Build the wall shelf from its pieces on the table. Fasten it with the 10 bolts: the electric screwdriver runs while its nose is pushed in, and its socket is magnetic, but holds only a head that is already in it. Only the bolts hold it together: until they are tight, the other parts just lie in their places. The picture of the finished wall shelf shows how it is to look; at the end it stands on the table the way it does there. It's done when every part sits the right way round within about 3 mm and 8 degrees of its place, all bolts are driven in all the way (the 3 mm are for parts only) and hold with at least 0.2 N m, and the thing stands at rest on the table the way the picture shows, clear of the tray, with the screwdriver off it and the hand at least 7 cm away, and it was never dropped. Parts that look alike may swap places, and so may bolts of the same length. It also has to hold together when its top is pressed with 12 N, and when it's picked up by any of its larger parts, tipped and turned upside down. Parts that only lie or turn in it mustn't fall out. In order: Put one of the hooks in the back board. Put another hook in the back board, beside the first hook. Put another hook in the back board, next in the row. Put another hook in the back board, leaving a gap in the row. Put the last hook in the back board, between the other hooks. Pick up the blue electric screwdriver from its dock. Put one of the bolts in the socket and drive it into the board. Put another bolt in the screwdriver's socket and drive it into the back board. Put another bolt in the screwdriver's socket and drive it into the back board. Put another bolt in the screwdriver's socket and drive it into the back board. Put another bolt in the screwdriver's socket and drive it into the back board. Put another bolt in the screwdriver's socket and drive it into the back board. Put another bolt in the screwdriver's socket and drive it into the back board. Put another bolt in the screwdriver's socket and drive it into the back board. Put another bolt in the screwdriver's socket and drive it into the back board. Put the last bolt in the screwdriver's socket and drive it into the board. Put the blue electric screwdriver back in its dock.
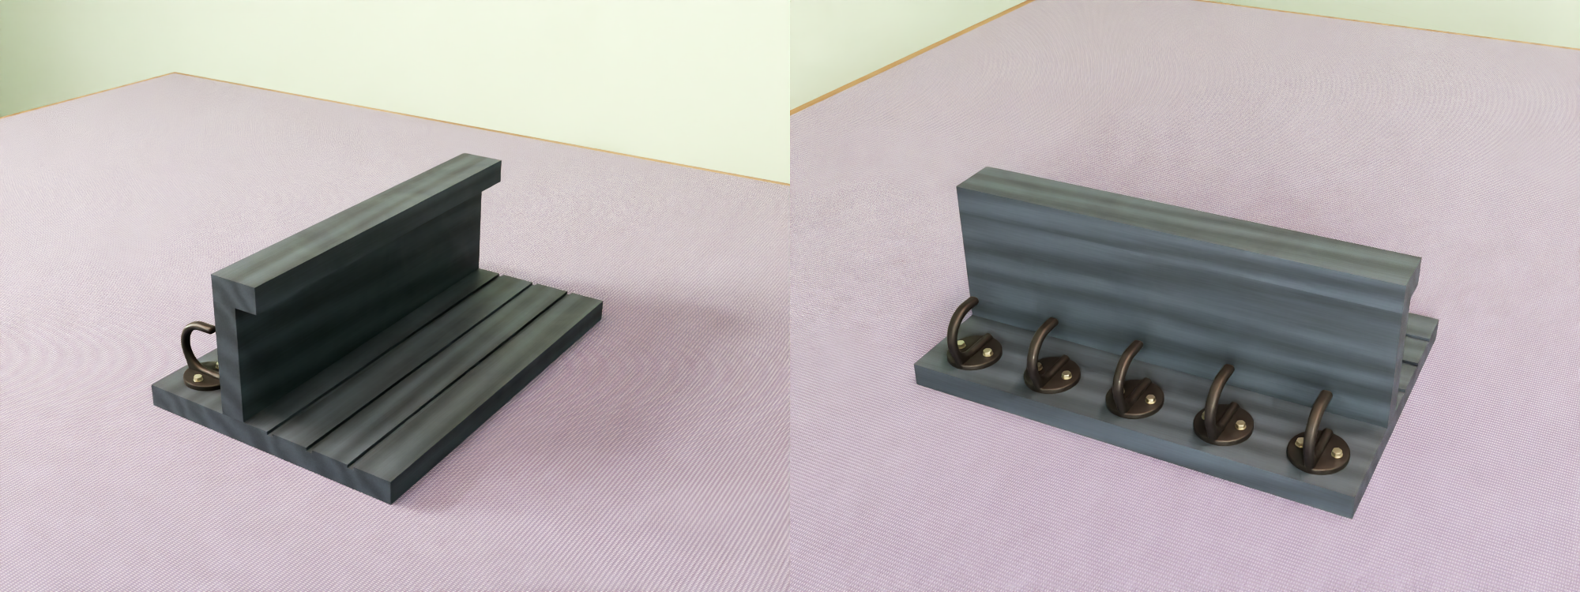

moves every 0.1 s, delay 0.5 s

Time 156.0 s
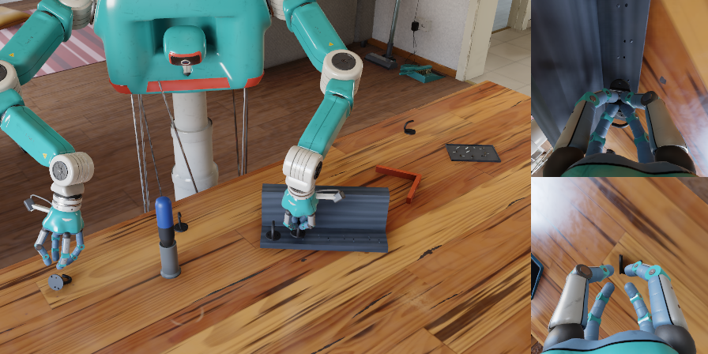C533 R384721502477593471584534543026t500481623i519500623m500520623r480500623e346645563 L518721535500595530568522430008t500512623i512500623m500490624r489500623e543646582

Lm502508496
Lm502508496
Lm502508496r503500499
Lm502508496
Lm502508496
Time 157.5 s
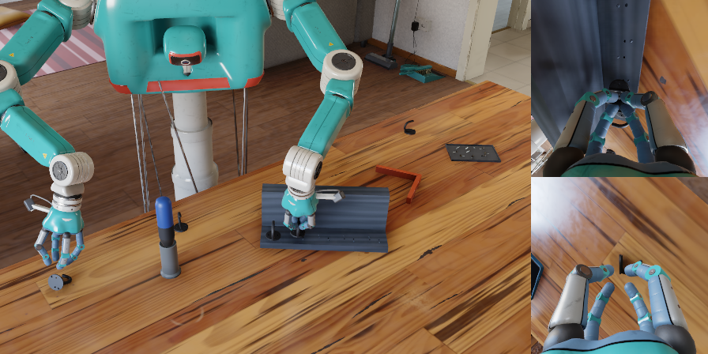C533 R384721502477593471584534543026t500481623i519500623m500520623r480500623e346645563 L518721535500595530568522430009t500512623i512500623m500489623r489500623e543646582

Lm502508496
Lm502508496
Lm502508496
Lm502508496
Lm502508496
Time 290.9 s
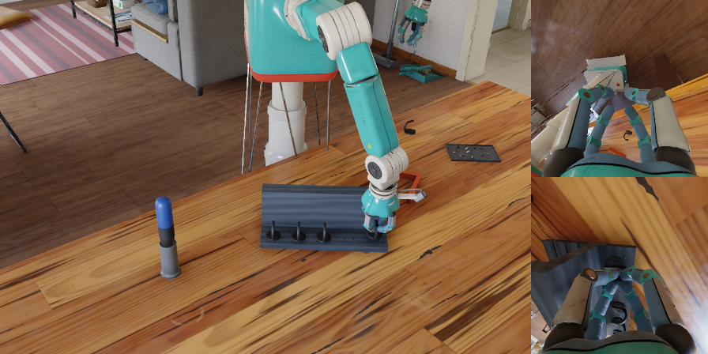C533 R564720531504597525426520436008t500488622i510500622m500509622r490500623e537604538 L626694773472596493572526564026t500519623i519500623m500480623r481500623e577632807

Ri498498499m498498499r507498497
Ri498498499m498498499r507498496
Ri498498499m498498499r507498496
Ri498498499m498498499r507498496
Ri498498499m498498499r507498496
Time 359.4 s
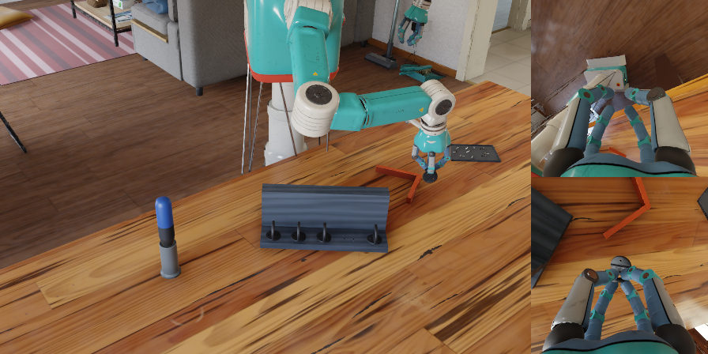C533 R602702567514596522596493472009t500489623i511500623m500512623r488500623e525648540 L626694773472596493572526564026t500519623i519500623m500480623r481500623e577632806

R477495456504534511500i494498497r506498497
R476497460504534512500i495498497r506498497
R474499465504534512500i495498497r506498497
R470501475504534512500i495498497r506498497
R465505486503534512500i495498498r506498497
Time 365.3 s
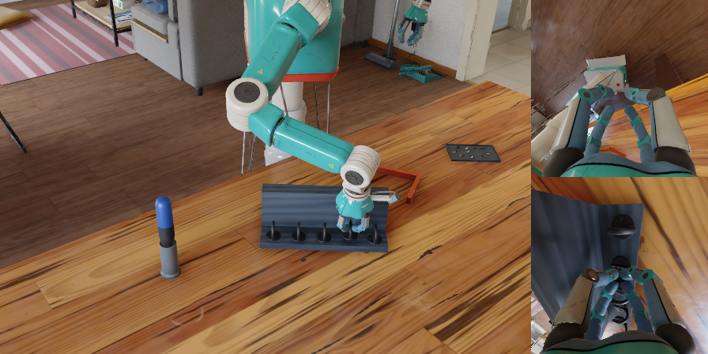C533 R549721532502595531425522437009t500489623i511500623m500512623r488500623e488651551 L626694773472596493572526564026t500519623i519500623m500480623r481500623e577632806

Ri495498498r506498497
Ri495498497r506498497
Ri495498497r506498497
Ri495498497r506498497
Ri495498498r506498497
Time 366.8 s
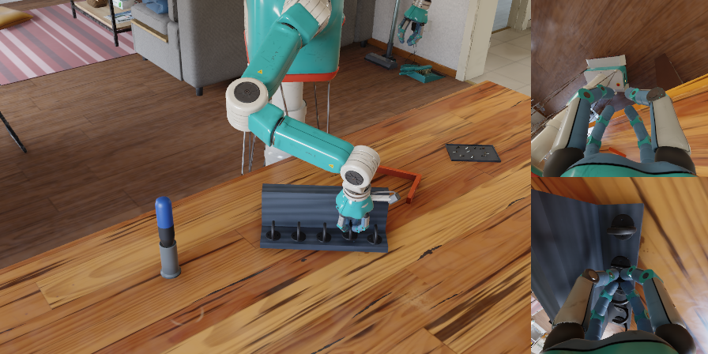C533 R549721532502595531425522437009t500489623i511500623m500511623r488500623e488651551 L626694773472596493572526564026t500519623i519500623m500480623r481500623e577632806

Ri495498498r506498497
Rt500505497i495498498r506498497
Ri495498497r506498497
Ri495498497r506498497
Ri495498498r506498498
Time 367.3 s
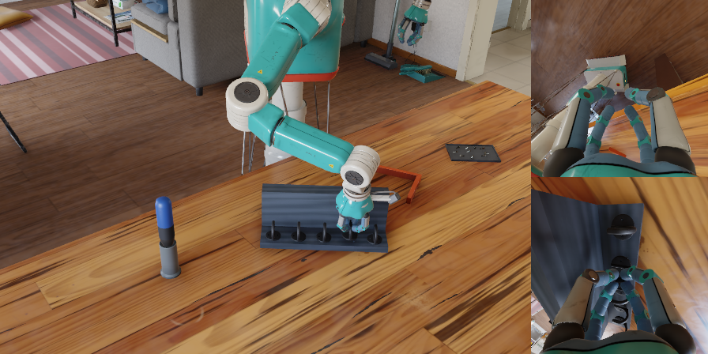C533 R549721532502595531425522437009t500489623i511500623m500511623r488500623e488651551 L626694773472596493572526564026t500519623i519500623m500480623r481500623e577632806

Ri495498498r506498497
Ri495498498r506498497
R500500500i495498498r506498497
R500502500501499502500i495498498r506498497
R499503500502499503500i495498498r506498498
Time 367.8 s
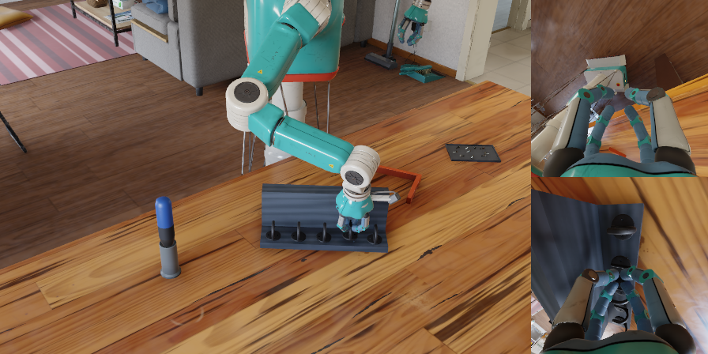C533 R549721532502595531425522437009t500489623i511500622m500511623r488500623e488651551 L626694773472596493572526564026t500519623i519500623m500480623r481500623e577632806

R500503500i495498498r506498498
R500503501501500501500i495498497r506498497
Ri495498498r506498497
R500500500i495498498r506498497
Ri495498498r506498497
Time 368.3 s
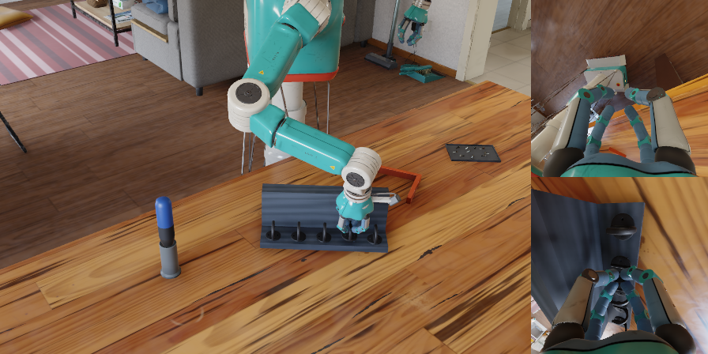C533 R549722532500595532425522437009t500489623i511500623m500511623r488500623e489651551 L626694773472596493572526564026t500519623i519500623m500480623r481500623e577632806

Ri495498498r506498497
R499500500i495498497r506498497
Ri495498497r506498497
Ri495498498r506498497
Ri495498498r506498497
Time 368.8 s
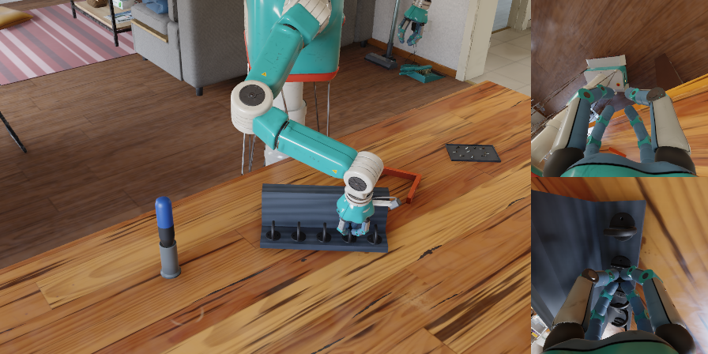C533 R549723533499594533425521437009t500489623i511500623m500511623r488500623e490652551 L626694773472596493572526564026t500519623i519500623m500480623r481500623e577632806

Ri495498498r506498497
Ri495498498r506498497
Ri495498498r506498497
Ri495498498r506498497
Ri495498497r506498497
Ri495498497r506498497
Ri495498498r506498497
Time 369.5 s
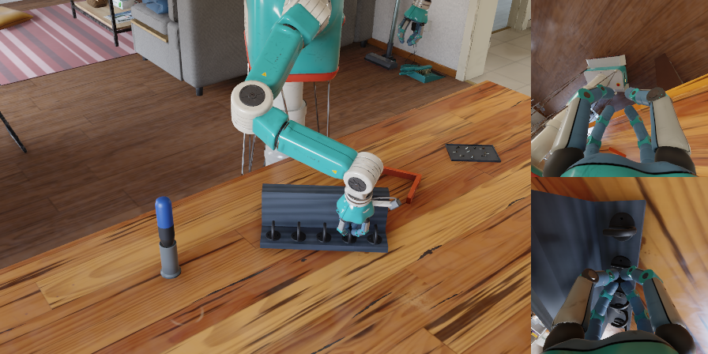C533 R549724533499594533425521437009t500489623i511500623m500511623r488500623e491652551 L626694773472596493572526564026t500519623i519500623m500480623r481500623e577632806

Ri495498498r506498497
Ri495498498r506498497
Ri495498498r506498498
Ri495498498r506498498
Ri495498498r506498497
Ri495498498r506498497
Ri495498498r506498497
Ri495498498r506498497
Ri495498497r506498497
Ri495498497r506498497
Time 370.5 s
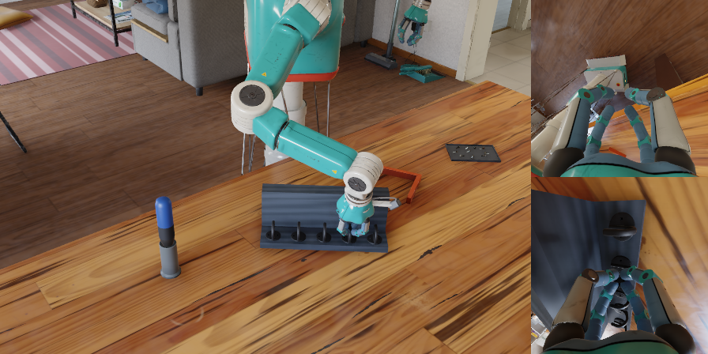C533 R549724533499594533425521437009t500489623i511500623m500511623r488500623e490652551 L626694773472596493572526564026t500519623i519500623m500480623r481500623e577632806

Ri495498498r506498497
Ri495498498r506498497
Ri495498498r506498497
Ri495498498r506498497
Ri495498498r506498497
Ri495498497r506498497
Ri495498497r506498497
Rt500504498i495498497r506498497
Ri495498498r506498497
Ri495498498r506498497
Rt500503498i496498498m500496498r505498498
Rt500501499i499499499m500499499r502499499
Rt500499500i501500500m500501500r499500500
Rt500498500i502500500m500502500r498500500
Rt500497500i503500500m500503500r497500500
Rt500496500i504500500m500505500r496500500
Rt500493500i507500500m500507500r494500500
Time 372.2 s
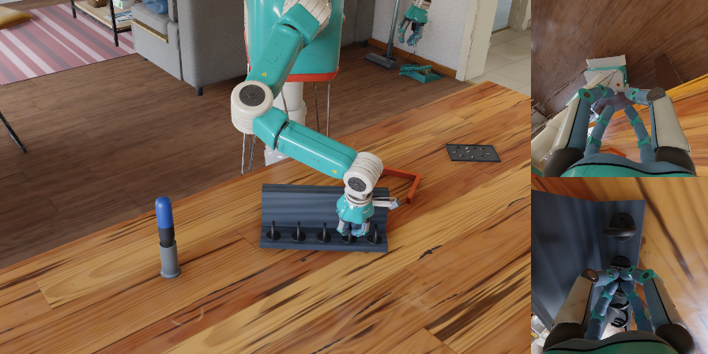C533 R549724533499594533425521437009t500489623i511500622m500511623r488500623e490652551 L626694773472596493572526564026t500519623i519500623m500480623r481500623e577632806

Rt500495500m500505500
hold
hold
Ri500500501
hold
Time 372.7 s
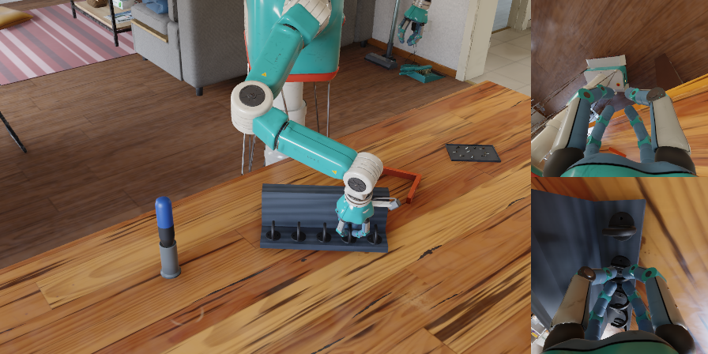C533 R549724533499594533425521437018t500484623i515500622m500515623r484500623e490652551 L626694773472596493572526564026t500519623i519500623m500480623r481500623e577632806

hold
hold
hold
hold
hold
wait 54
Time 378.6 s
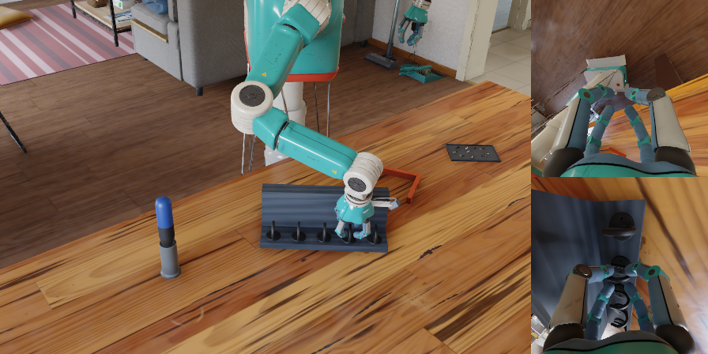C533 R549724533499594533425521437026t500480623i519500623m500519623r480500623e490652551 L626694773472596493572526564026t500519623i519500623m500480623r481500623e577632806

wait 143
R499496499
R499488496
R499480494
R499475493
R499470496
R498464503
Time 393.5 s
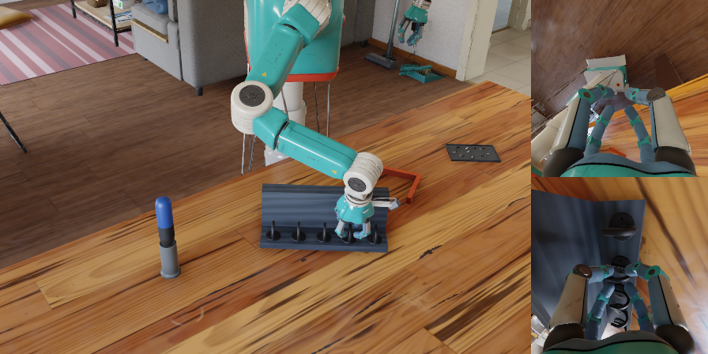C533 R549724533499594533425521437026t500480623i519500623m500519623r480500623e490652551 L626694773472596493572526564026t500519623i519500623m500480623r481500623e577632806

R496461511
R494465522
R494472531
R493479535e482499511
R492484533e484510514
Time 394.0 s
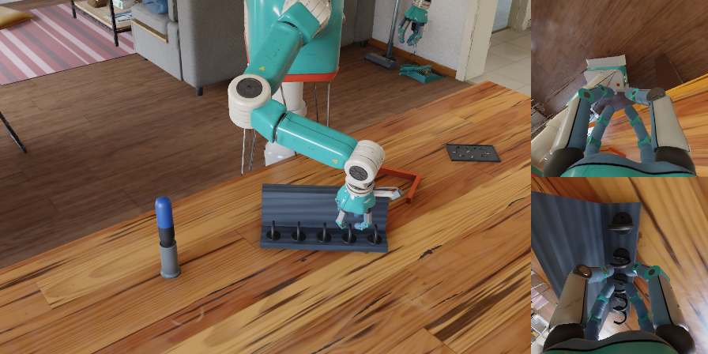C533 R549713530499594533425521437026t500480623i519500623m500519623r480500623e489647549 L627694773472596493572526564026t500519623i519500623m500480623r481500623e577632806

R494488526
R496492518
R498496509
hold
hold
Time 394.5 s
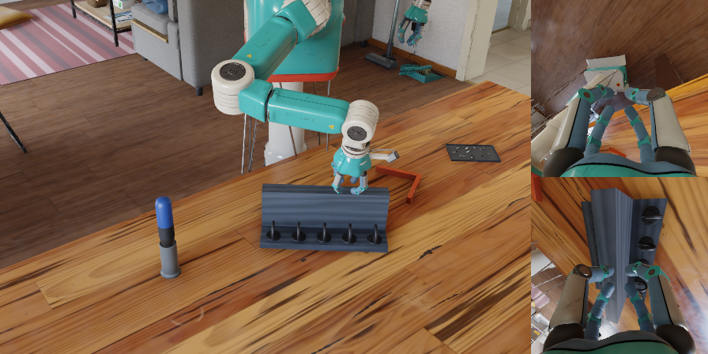C533 R546697543499594533425521437026t500480623i519500623m500519623r480500623e480641552 L626694773472596493572526564026t500519623i519500623m500480623r481500623e577632806

hold
R500498500
hold
hold
hold
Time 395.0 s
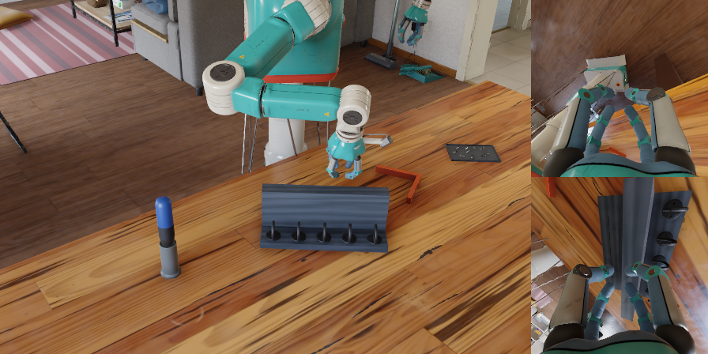C533 R544694551499594533425521437026t500480623i519500623m500519623r480500623e476642556 L627694773472596493572526564026t500519623i519500623m500480623r481500623e577632807

R498499499 L501499499 B500500495
R493499498500501500500 L504499495500501500500 B500500486
R486498497500503500500 L508498489500503500500 B499500474
R480498497500504500500 L510497484500504500500 B499499464
R479499497500504500500 L510498481500504500500 B500498456
R482499496500504500500 L511499480500504500500 B499498447
R482499497500504500500 L510499481500504500500 B499497439
R480498499500504500500 L507498482500504499500 B499496433
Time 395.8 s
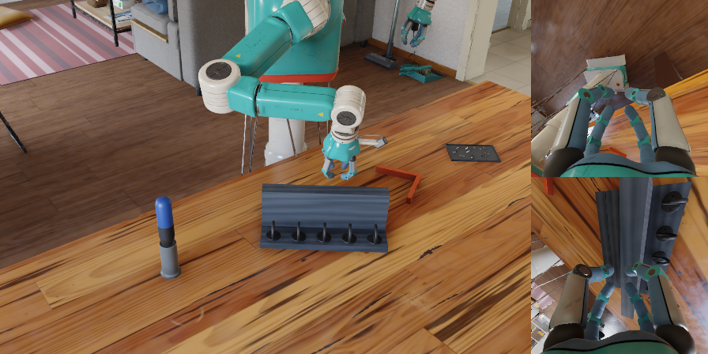C533 R539694550500594533423521440026t500480623i519500623m500519623r480500623e473642557 L630694769471596494574526561026t500519623i519500623m500480623r481500623e579632805

R484499499500503500500 L506499483500504499500 B499494428
R488499499500502500500 L504499485500503500500 B499493423
R488499500500503500500 L502498486500502500500 B499492419
R490499500 L501498489500502500500 B499490419
R493499498 L499499493 B499488421
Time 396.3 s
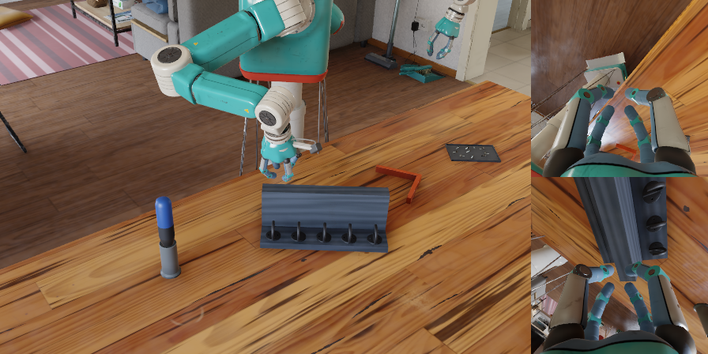C533 R503694550509594532410521462026t500480623i519500623m500519623r480500623e445640575 L647694737471596502588526540026t500519623i519500623m500480623r481500623e604633783

R498499496 L498499495 B499487423
R500498496 L498499499500499500500 B499486424
R501498496 L498498502 B498483429
R506499492500498500500 L499499506500498500500 B497482439
R508499490500497500500 L499499510500497500500 B497480443
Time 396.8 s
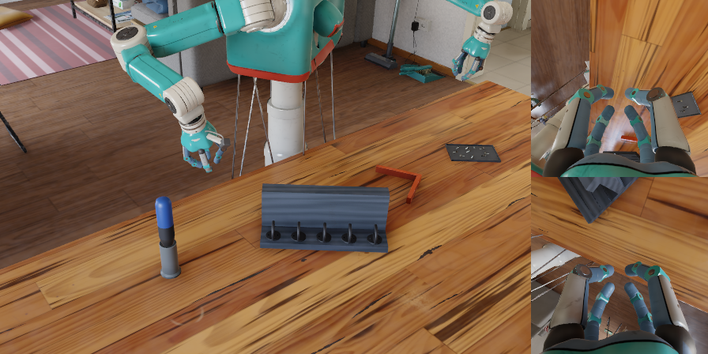C533 R459694562519594527403522494026t500480623i519500623m500519623r480500623e416639607 L657694692473596511596526509026t500519623i519500623m500480623r481500623e628633748

R508498490500497501500 L500499510500497500500 B497479449
R508498490500497501500 L501499511500497500500 B497477458
R511499487500497500500 L502499514500497500500 B497476469
R512499485500496500500 L504498517500496500500 B496475479
R514498484500495500500 L504498519500495500500 B495474488
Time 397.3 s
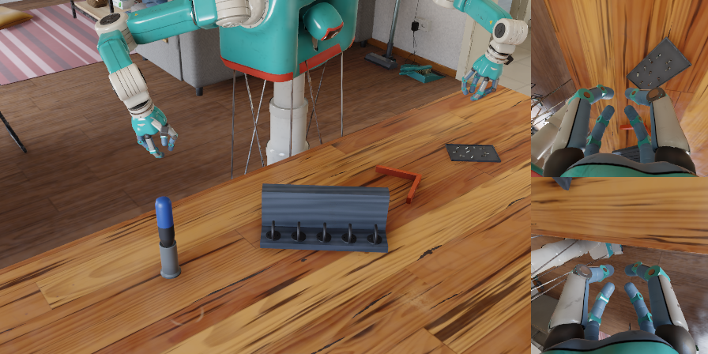C533 R430694579525594522404522518026t500480623i519500623m500519623r480500623e399639635 L654694656476596517595526485026t500519623i519500623m500480623r481500623e642633717

R512498487500496500500 L503498519500496500500
R508499491 L501498514500497500500
R506499494500498500500 L500498509
R504499496 L501498506500499500500
R502498498 L501499504
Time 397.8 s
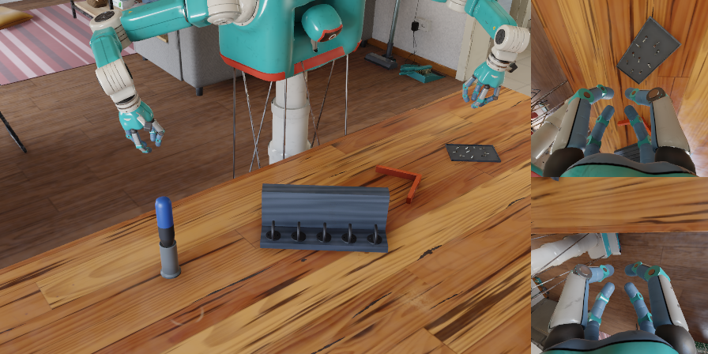C533 R424694583526594521405521523026t500480623i519500623m500519623r480500623e394640643 L652694647478596519594526480026t500519623i519500623m500480623r481500623e650633706

R501498499
L500498502
R501499500500499499500 L500498502
L500498501500499500500
L500498501
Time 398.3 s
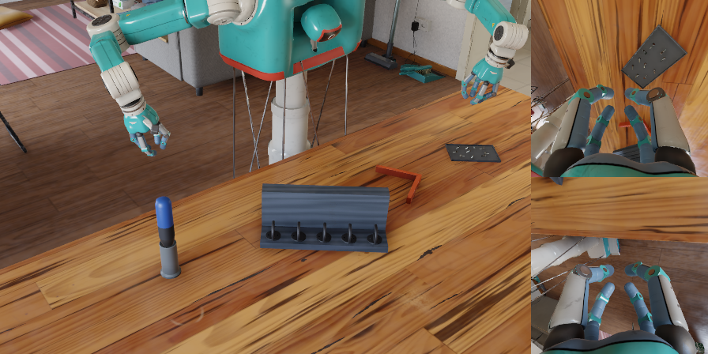C533 R427694580525594522404521520026t500480623i519500623m500519623r480500623e393641638 L652694652477596518595526483026t500519623i519500623m500480623r481500623e652633712

L500499501500500500500 B500500500
L499499500500501500500
hold
hold
L499497502
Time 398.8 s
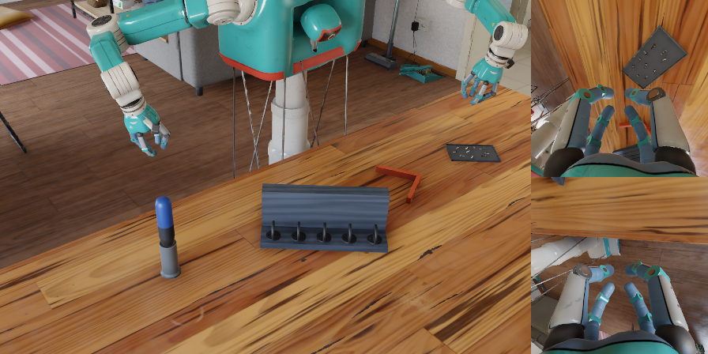C533 R427694580525594522404521520026t500480623i519500623m500519623r480500623e393641637 L652694652477596518595526483026t500519623i519500623m500480623r481500623e652633713

hold
hold
R500499500
hold
hold
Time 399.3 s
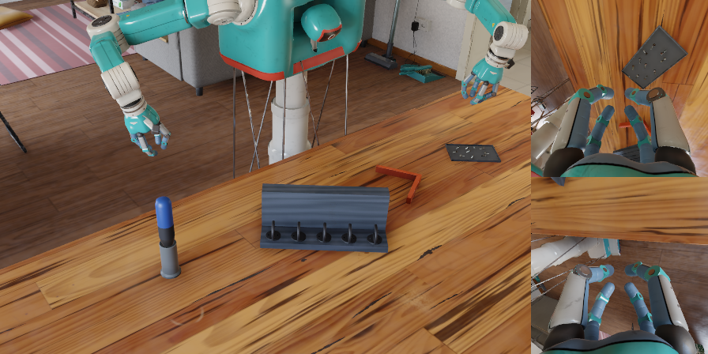C533 R427694580526594522404521520026t500480623i519500623m500519623r480500623e393641637 L652694653477596518595526483026t500519623i519500623m500480623r481500623e652633713

hold
hold
hold
hold
hold
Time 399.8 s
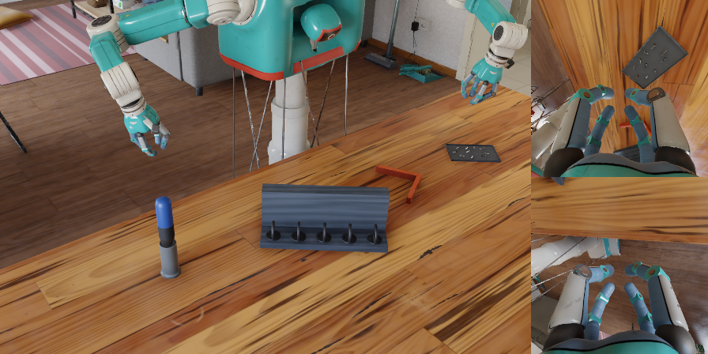C533 R427694580526594522404521520026t500480623i519500623m500519623r480500623e393641637 L652694653477596518595526483026t500519623i519500623m500480623r481500623e652633713

hold
hold
hold
hold
hold
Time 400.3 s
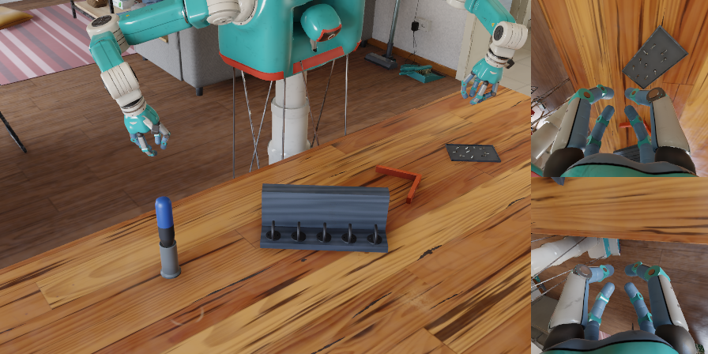C533 R427694580526594522404521520026t500480623i519500623m500519623r480500623e393641637 L652694653477596518595526483026t500519623i519500623m500480623r481500623e652633713

hold
hold
hold
hold
hold
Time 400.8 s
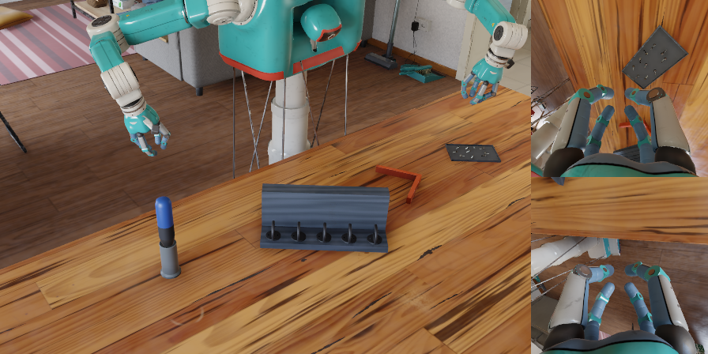C533 R427694580526594522404521520026t500480623i519500623m500519623r480500623e393641637 L652694652477596518595526483026t500519623i519500623m500480623r481500623e652633713

hold
hold
hold
hold
hold
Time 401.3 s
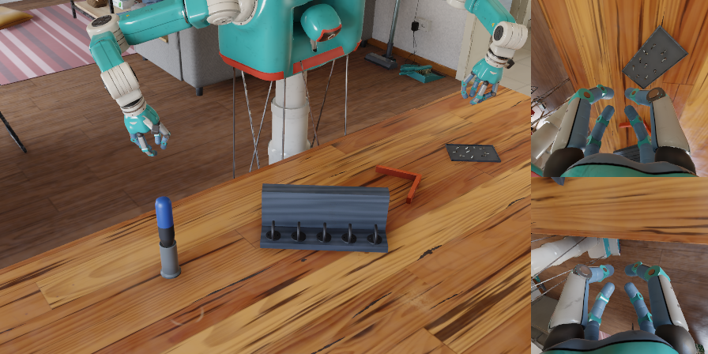C533 R427694580526594522404521520026t500480623i519500623m500519623r480500623e393641637 L652694652477596518595526483026t500519623i519500623m500480623r481500623e652633713

hold
hold
hold
hold
hold
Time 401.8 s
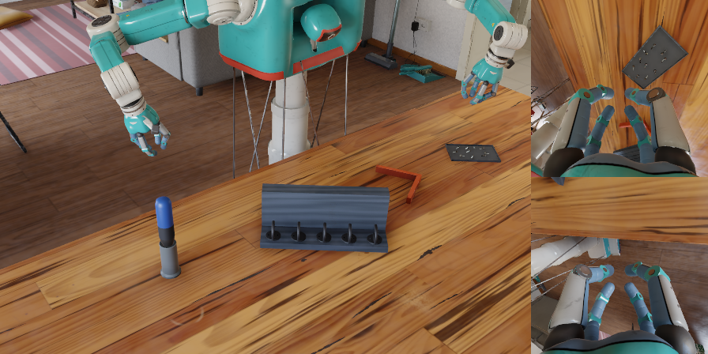C533 R427694580526594522404521520026t500480623i519500623m500519623r480500623e393641637 L652694652477596518595526483026t500519623i519500623m500480623r481500623e652633713

hold
hold
hold
hold
hold
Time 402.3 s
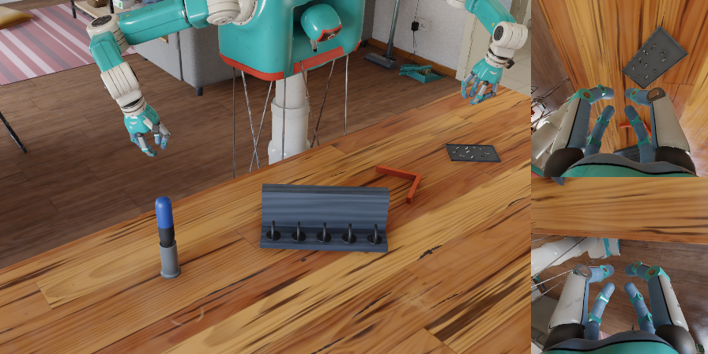C533 R427694580526594522404521520026t500480623i519500623m500519623r480500623e393641637 L652694652477596518595526483026t500519623i519500623m500480623r481500623e652633713

hold
hold
hold
hold
hold
